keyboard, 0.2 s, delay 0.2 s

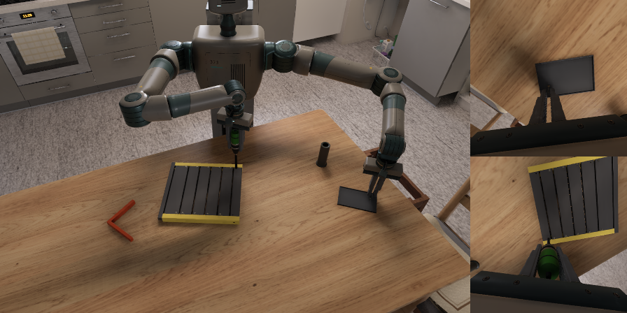R -15 955 1008, 0 100 1, -93 0 38, 37. L 528 1088 870, 0 100 0, -95 0 30, 9. Base. Camera 1114, -1 71 71, 100 2 0

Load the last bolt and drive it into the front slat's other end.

R> x10 L> f4 s1
